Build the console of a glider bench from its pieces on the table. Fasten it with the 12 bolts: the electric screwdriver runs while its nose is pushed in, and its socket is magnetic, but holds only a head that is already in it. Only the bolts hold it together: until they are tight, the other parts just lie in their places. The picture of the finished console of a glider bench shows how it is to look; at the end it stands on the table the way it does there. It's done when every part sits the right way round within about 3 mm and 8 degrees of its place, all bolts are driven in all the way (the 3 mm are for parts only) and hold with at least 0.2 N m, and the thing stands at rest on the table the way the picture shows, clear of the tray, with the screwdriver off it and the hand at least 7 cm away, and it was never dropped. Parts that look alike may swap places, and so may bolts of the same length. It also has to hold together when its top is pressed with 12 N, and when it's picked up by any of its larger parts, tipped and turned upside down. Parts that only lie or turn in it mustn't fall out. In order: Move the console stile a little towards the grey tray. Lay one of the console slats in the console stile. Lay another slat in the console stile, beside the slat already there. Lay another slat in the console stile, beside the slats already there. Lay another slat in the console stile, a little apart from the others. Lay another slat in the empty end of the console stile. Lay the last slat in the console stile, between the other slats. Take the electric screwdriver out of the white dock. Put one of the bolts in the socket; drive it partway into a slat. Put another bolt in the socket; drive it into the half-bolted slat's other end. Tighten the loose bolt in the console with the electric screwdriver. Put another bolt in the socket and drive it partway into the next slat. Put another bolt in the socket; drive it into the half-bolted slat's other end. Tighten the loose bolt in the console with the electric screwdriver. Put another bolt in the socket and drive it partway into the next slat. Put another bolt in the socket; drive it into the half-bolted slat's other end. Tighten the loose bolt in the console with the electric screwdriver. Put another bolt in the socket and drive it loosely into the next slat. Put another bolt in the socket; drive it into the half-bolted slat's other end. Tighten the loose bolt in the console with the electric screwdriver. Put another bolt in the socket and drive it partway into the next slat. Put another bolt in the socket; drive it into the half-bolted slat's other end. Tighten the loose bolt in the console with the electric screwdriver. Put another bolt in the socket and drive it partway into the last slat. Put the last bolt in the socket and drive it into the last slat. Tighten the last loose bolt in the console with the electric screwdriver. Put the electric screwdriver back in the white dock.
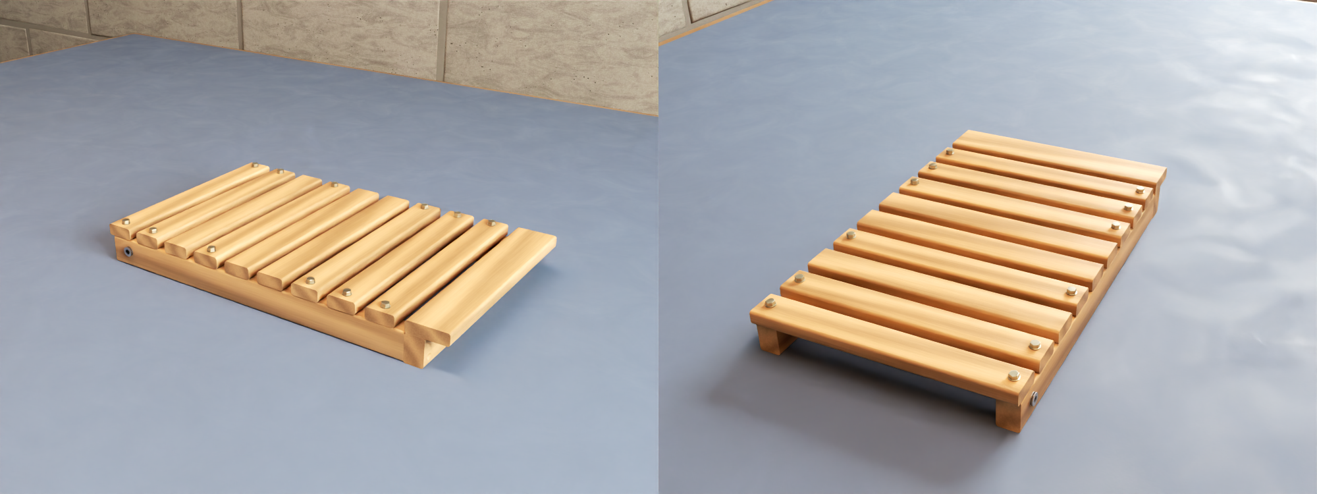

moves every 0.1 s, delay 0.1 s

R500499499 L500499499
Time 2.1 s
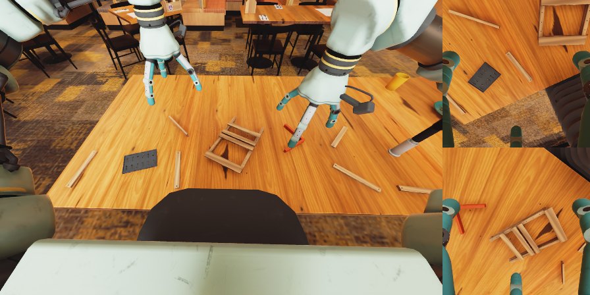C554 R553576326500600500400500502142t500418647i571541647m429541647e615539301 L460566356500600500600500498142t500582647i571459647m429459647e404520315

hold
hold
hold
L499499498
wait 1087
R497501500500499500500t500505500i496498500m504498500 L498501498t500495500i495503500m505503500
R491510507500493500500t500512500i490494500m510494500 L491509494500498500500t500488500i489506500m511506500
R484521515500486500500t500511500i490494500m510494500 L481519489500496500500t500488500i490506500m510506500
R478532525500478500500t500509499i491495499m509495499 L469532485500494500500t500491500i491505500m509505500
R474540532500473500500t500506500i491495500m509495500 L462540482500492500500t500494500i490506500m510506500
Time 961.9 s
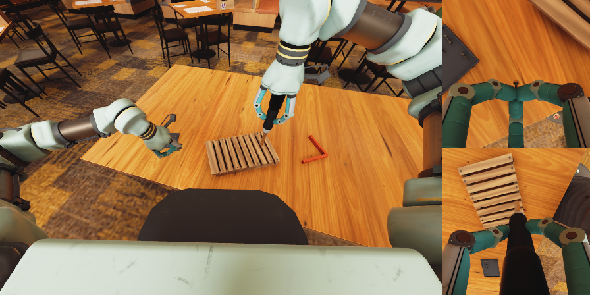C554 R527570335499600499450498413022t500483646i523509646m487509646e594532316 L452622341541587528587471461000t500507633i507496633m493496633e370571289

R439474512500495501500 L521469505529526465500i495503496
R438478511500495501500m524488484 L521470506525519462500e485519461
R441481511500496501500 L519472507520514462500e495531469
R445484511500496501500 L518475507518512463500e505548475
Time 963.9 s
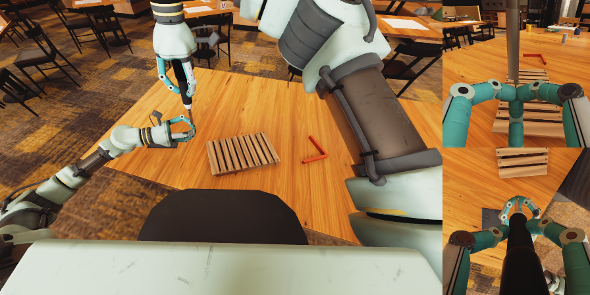C554 R471563347498600498463497407022t500483646i523509646m487509646e535521320 L474604347595510528529450418000t500507633i507496633m493496633e376603273

hold
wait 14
R501498498500497500500
R502497498500492500500
R502497498500490500500
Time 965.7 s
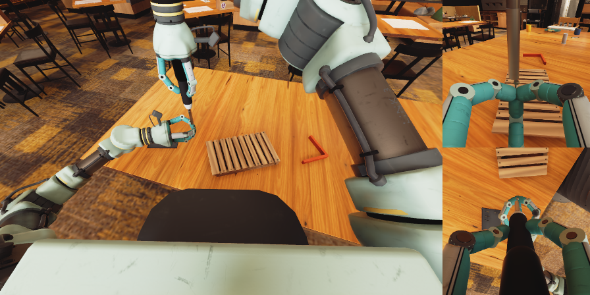C554 R471563347498600498466497406022t500483646i523509646m487509646e535521320 L474604347595510528529450418000t500507633i507496633m493496633e376603273

hold
hold
hold
hold
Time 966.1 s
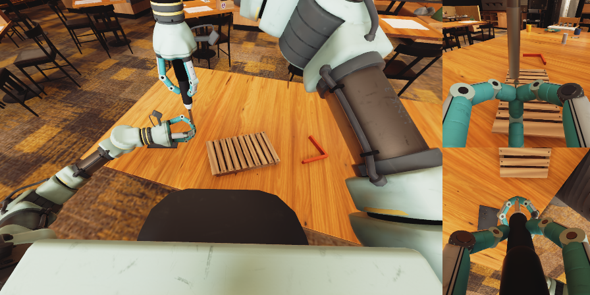C554 R471563347498600498472497404022t500483646i523509646m487509646e535520320 L474604347595510528529450418000t500507633i507496633m493496633e376603273

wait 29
L499496499
L497494499
L497493499
hold
hold
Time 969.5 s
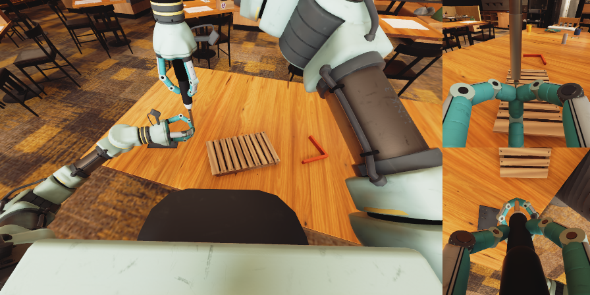C554 R471562347498600498472497404022t500483646i523509646m487509646e535520320 L473603347595510528529450418000t500507633i507496633m493496633e375602273

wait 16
L501498500
L501497500
L501496500
Ri470485482 L501495499
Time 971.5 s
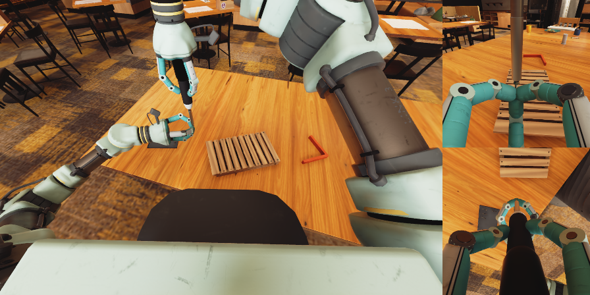C554 R471563347498600498472497404022t500483646i523509646m487509646e535520320 L473602347595510528529450418000t500507633i507496633m493496633e375602273

hold
L501496499
L501496499
L501496499
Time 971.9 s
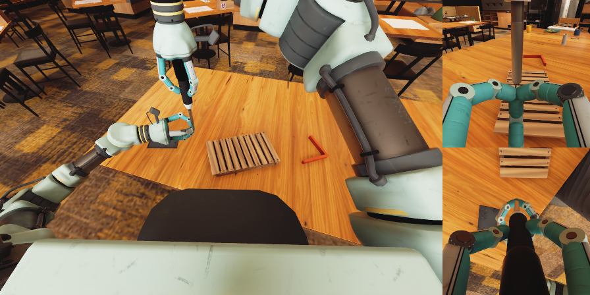C554 R471562347498600498472497404022t500483646i523508646m487509646e535520320 L473601347595510528529450418000t500507633i507496633m493496633e375601274

hold
L501497499
hold
hold
hold
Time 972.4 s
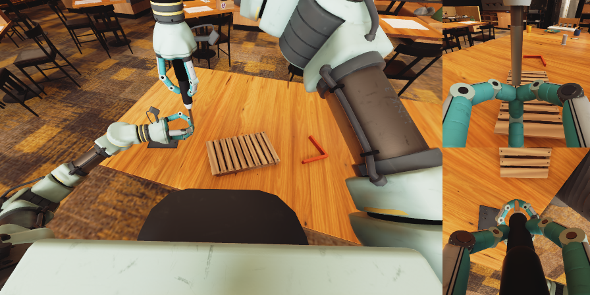C554 R471562347498600498472497404022t500483646i523508646m487509646e535520320 L473601347595510528529450418000t500507633i507496633m493496633e375601274

hold
hold
hold
hold
Ri470486482
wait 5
L501499498
L501500498
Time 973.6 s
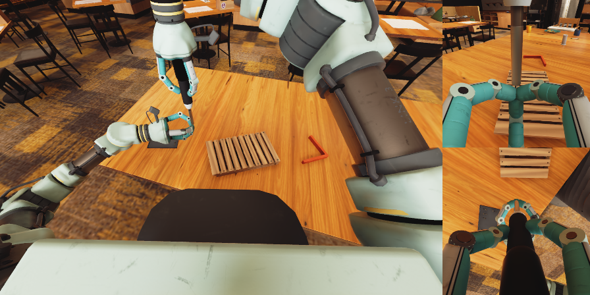C554 R471562347498600498472497404022t500483646i523508646m487509646e535520320 L473601347595510528529450418000t500507633i507496633m493496633e375601274

L501501499t500497498i496503497
L501503499i496502497m504503497
L501505499i497502498m504502498
L502506499m503502498
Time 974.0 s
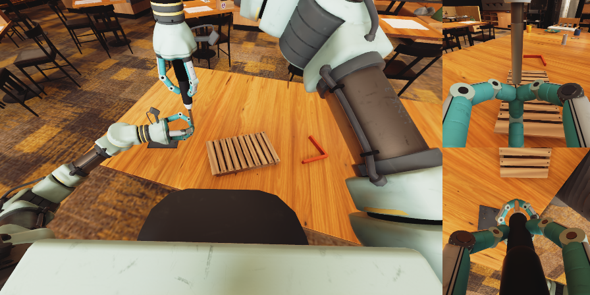C554 R471563347498600498472497404022t500483646i523509646m487509646e535520320 L473602347595510528529450418000t500507633i507496633m493496633e375602273

L502507499t500498499
L502507499
L502505499
hold
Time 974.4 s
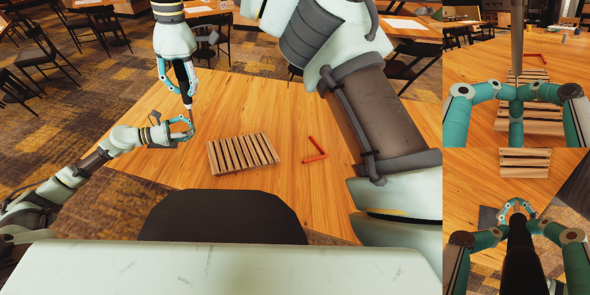C554 R471562347498600498472497404022t500483646i523509646m487509646e535520320 L473605347595510528529450418000t500507633i507496633m493496633e376603273

hold
hold
hold
hold
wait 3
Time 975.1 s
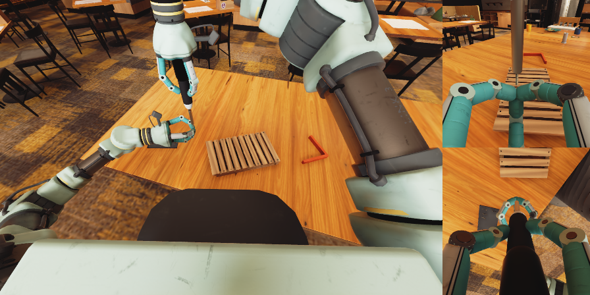C554 R471562347498600498472497404022t500483646i523509646m487509646e535520320 L473605347595510528529450418000t500507633i507496633m493496633e376604273

hold
hold
hold
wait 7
Rt501518490
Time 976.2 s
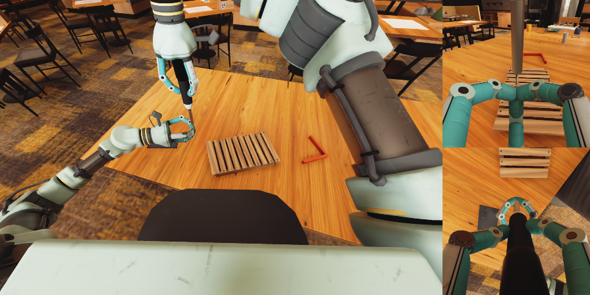C554 R471563347498600498472497404022t500483646i523509646m487509646e535520320 L473605347595510528529450418000t500507633i507496633m493496633e376604273

Rt501518490
hold
Rm524489484
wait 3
Rt501518490
Rt501518490
Rt501518490
Rt501518490
Rt501518490
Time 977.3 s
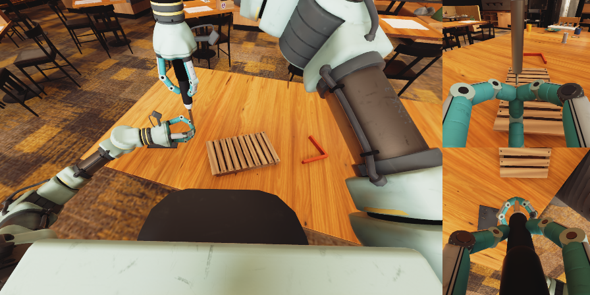C554 R471563347498600498472497404022t500483646i523509646m487509646e535520320 L473605347595510528529450418000t500507633i507496633m493496633e376604273

Rt501518490
Rt501518490
Rt501518490
Rt501518490
Rt501518490
Rt501518490
Rt501518490
Rt501518490
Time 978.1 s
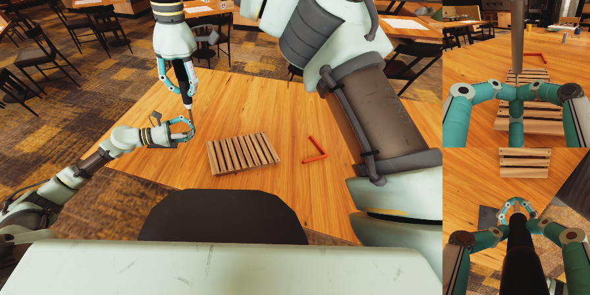C554 R471563347498600498472497404022t500483646i523509646m487509646e535520320 L473605347595510528529450418000t500507633i507496633m493496633e376604273

Rt501518490i470486481
Rt501518490
Rt501518490m524488484
Rt501518490
Rt501518490
Rt501518490
Rt501518490
Rt501518490
Rt501518490
Rt501518490
Rt501518490
Rt501518490
Rt501518490
Rt501518490
Rt501518490
Rt501518490
Rt501518490
Rt501518490
Rt501518490
Rt501518490
Rt501518490
Rt501518490
Rt501518490
Rt501518490
Rt501518490
Rt501518490
Rt501518490
Rt501518490
Rt501518490
Rt501518490
Rt501518490
Rt501518490
Rt501518490
Rt501518490
Rt501518490
Rt501518490
Rt501518490
Rt501518490
Rt501518490
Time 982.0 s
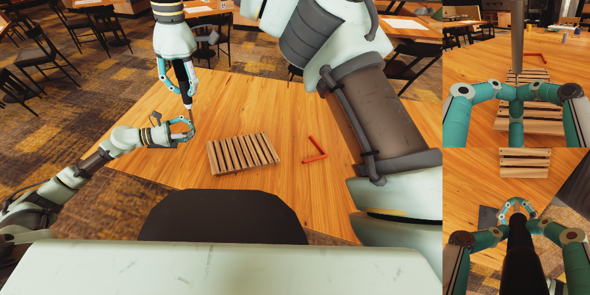C554 R471563347498600498472497404022t500483646i523509646m487509646e535520320 L473605347595510528529450418000t500507633i507496633m493496633e376604273

Rt501518490
Rt501518490
Rt501518490
Rt501518490
Rt501518490
Rt501518490
Rt501518490
Rt501518490
Rt501518490
Rt501518490
Rt501518490
Rt501518490
Rt501518490
Rt501518490
Rt501518490
Rt501518490
Rt501518490
Rt501518490
Rt501518490
Rt501518490
Rt501518490
Rt501518490
Rt501518490
Rt501518490
Rt501518490
Rt501518490
R505497496500501500500t501518490 L497500497i498501498m502501498
R516496490500502500500t501518490e515505504 L485505494t500501499i500500499m500500499
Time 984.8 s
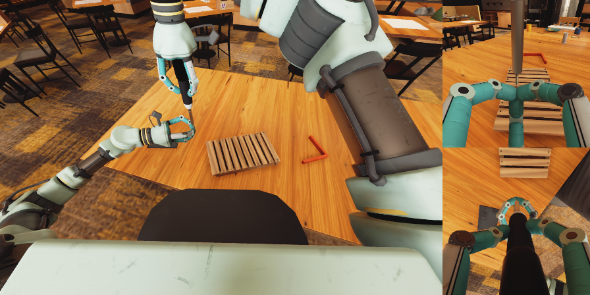C554 R472562347498600498471497404022t500483646i523509646m487509646e535520320 L472605347595510528529450418000t500507633i507496633m493496633e376604273

R530498484500505500500t501518490 L473510495497498506500t500505499i503498499m497498499
R545505478500507500500t501518490 L465516504491494520500t500507500i505497500m495497500
R554512474500509500500t501518490 L461519515485489533500
R558517472500509500500t501518490 L460522525482486542500
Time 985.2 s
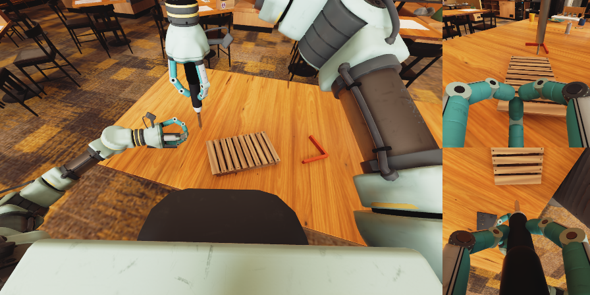C554 R486564340498600498464498407022t500483646i523509646m487509646e550523323 L461612349588535532546451426011t500514633i511493633m489493633e369593272

R558519472500509501500t501518490 L459524531481483544500
R558521473500510500500t501518490i470485481 L462524531479480540500
R557523475500510500500t501518490 L464523529479476534500
R553528477499510500500t501518490 L469521525477470525500
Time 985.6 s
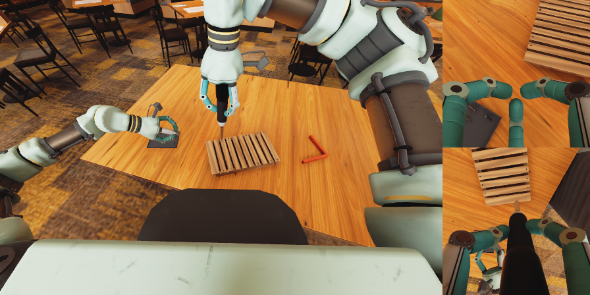C554 R502571333497600499455498411022t500483646i523508646m487509646e571532324 L449621358560572534576462447012t500514633i512493633m488493633e368578283

R544532480499508500500t501518490 L474520522477464517500
R531538486t501518490 L477520520476459512500
R518542492t501518490 L479521519476458510500
R508544496t501518490e509538500 L480522520476457510500
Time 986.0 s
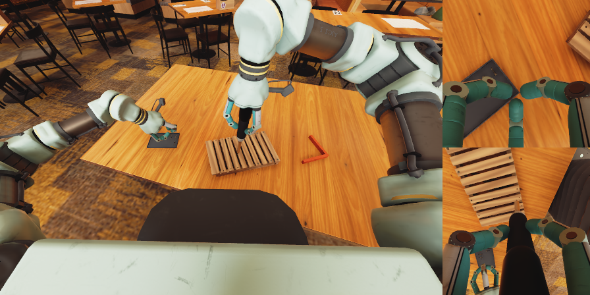C554 R514584328497600499449497414022t500483646i523508646m487509646e583542322 L439629366532589531595468495012t500514633i512493633m488493633e374576294

R503543498t501518491 L481522520477458510500e534498538
R501539498t501518491 L481522519477458510500
R500531497t501518490 L481518518477459510500
R501525497t501518490 L482518515479462509500
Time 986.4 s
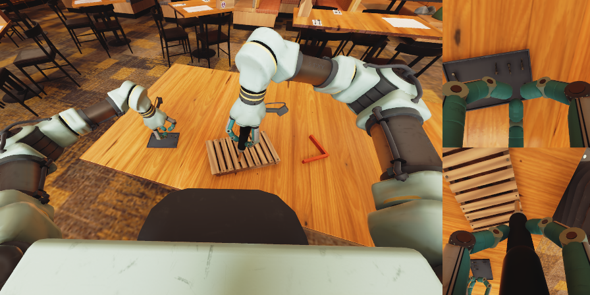C555 R514599327497600499449497414022t500483646i523508646m487509646e585553322 L430638373508599512584487552012t500514633i512493633m488493633e385575305

R501518498t501518490 L485515512482467508500
Rt501518490i470486481 L490508508489478506500
Rt501518490 L496503503
hold
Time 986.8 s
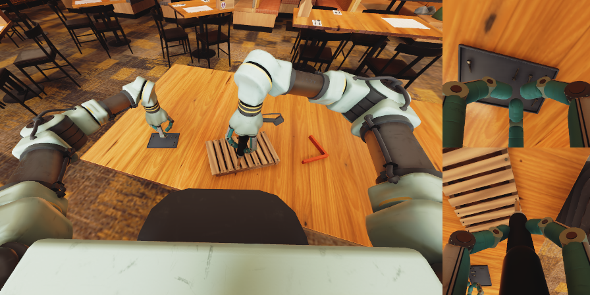C555 R514603327497600499449497414022t500483646i523508646m487509646e585556321 L427641375500600500569500572012t500514633i512493633m488493633e394574312

Rt501518491
Rt501518491 L501499499500500500500
L501499499
Rt501518490
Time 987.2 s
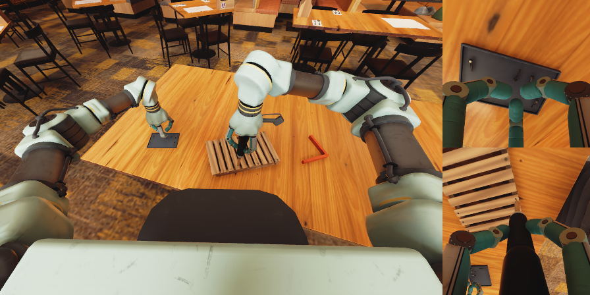C555 R515603328497600499449497414022t500483646i523509646m487509646e585556322 L427641375500600500569500572012t500514633i512493633m488493633e395574313

Rt501518490
Rt501518490
hold
hold
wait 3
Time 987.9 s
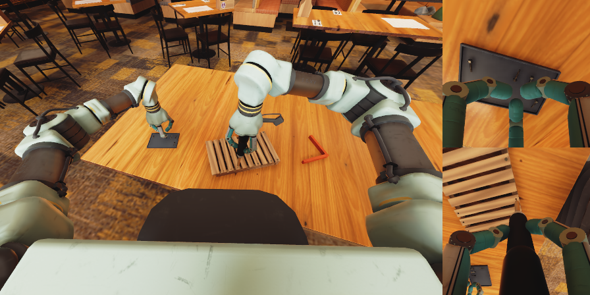C555 R515603328497600499449497414022t500483646i523509646m487509646e585556322 L427641375500600500569500572012t500514633i512493633m488493633e395574313

hold
hold
Rm524488485
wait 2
Rt501518490
Rt501518490
Rt501518490m524488484
Rt501518490
Rt501518490
Rt501518490
Rt501518490
Rt501518490
Rt501518490
Rt501518490
Rt501518490
Rt501518490
Rt501518490
Rt501518490
Rt501518490
Rt501518490
Rt501518490
Rt501518490
Rt501518490
Rt501518490
Rt501518490
Rt501518490
Rt501518490
Rt501518490
R501499499t501518490
R501500499t501518490
R502502500t501518490
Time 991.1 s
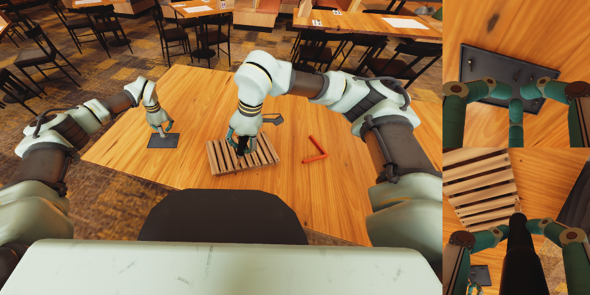C555 R515603328497600499449497414022t500483646i523509646m487509646e585557322 L427641375500600500569500572012t500514633i512493633m488493633e395574313

R502502500t501518490
R502501499t501518490
R501501499t501518490
R501501498t501518490
